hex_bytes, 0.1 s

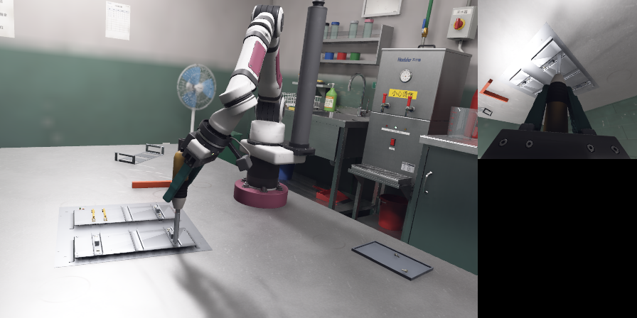R -110 253 735, -47 86 19, -38 0 -92, 33. Camera 376, 2 22 98, 100 -10 0

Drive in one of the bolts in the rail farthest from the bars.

800800800800800800FE2
